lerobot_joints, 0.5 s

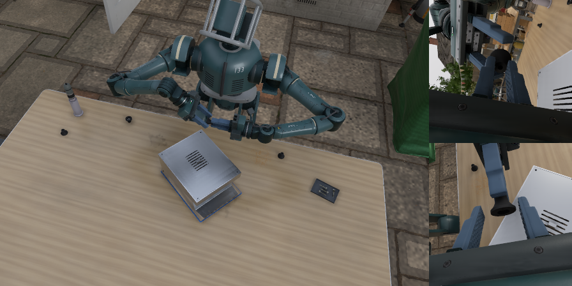R joints 83 42 -57 117 -70 69 -14, 379 -15 308, 1 76 -65, 100 -1 0, 48. L joints 85 59 -87 122 -4 26 1, 382 17 304, 1 -100 -1, 0 1 -100, 16. Torso joints 306. Base. Camera 1210 154 1332, -58 -9 -81, -23 97 6
{"right_j1.pos": 83.0, "right_j2.pos": 42.2, "right_j3.pos": -57.3, "right_j4.pos": 116.7, "right_j5.pos": -69.7, "right_j6.pos": 68.9, "right_j7.pos": -14.0, "right_grip.pos": 43, "left_j1.pos": 84.7, "left_j2.pos": 58.6, "left_j3.pos": -87.1, "left_j4.pos": 122.0, "left_j5.pos": -4.0, "left_j6.pos": 26.5, "left_j7.pos": 0.5, "left_grip.pos": 15, "t1.pos": 306.1, "forward.pos": 0.0, "left.pos": 0.0, "turn_left.pos": 0.0}

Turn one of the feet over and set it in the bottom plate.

{"right_j1.pos": 82.7, "right_j2.pos": 42.1, "right_j3.pos": -57.4, "right_j4.pos": 116.3, "right_j5.pos": -69.9, "right_j6.pos": 68.9, "right_j7.pos": -14.7, "right_grip.pos": 5, "left_j1.pos": 84.7, "left_j2.pos": 58.7, "left_j3.pos": -87.1, "left_j4.pos": 122.0, "left_j5.pos": -4.0, "left_j6.pos": 26.5, "left_j7.pos": 0.5, "left_grip.pos": 0, "t1.pos": 306.1, "forward.pos": 0.0, "left.pos": 0.0, "turn_left.pos": 0.0}
